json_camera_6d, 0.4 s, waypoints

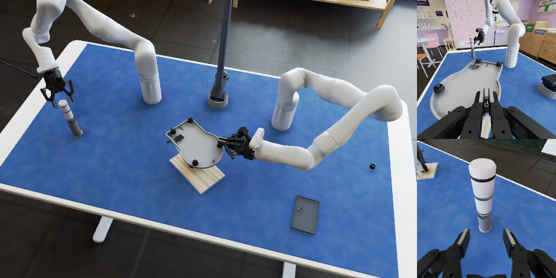R -654 -164 1542, 32 94 12, -90 34 -27, 58. L 61 9 1323, -84 -20 51, 48 -70 52, 6. Camera 1309, 2 -59 -81
{"right": {"position": [-0.654, -0.164, 1.542], "rotation": [0.295, 0.019, -0.955, -0.899, 0.344, -0.271], "gripper": 0.058}, "left": {"position": [0.061, 0.009, 1.323], "rotation": [-0.252, -0.683, -0.686, 0.485, -0.703, 0.521], "gripper": 0.006}}

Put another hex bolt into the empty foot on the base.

{"right": {"position": [-0.654, -0.164, 1.542], "rotation": [0.295, 0.017, -0.955, -0.899, 0.345, -0.272], "gripper": 0.058}, "left": {"position": [0.061, 0.011, 1.325], "rotation": [-0.251, -0.682, -0.687, 0.484, -0.703, 0.521], "gripper": 0.006}}
